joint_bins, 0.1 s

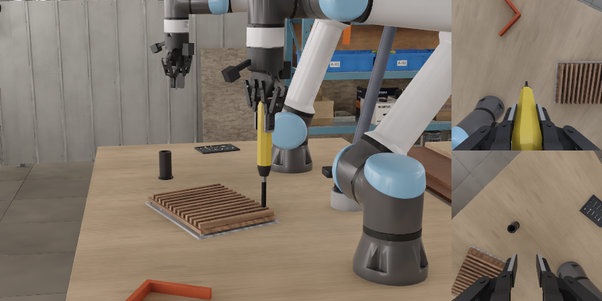R joints -18 -20 113 93 90 -158, 429 -402 301, 0 -1 -100, -64 -77 0, 30. L joints -4 -38 121 84 90 18, 301 301 303, 0 -1 -100, 37 -93 1, 29. Camera 569 1569 539, -14 -96 -23, -99 15 0

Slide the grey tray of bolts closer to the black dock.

126 126 130 128 128 129 150 128 128 128 128 128 128 58
